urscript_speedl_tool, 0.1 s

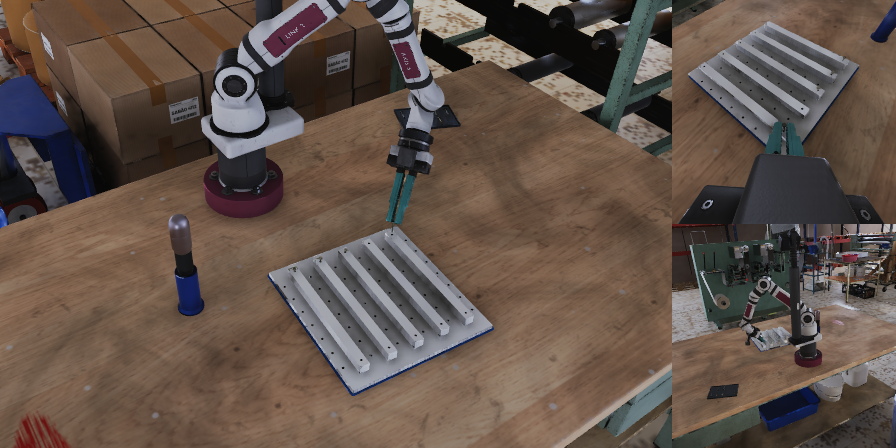R 143 904 1075, -23 73 -64, -91 7 41, 6. Camera 968, 2 65 76, 100 -3 0

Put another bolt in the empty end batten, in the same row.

speedl(in_tool([-0.012, -0.004, 0.013, 0.00, 0.00, 0.00]), a=5)
rq_move(254)
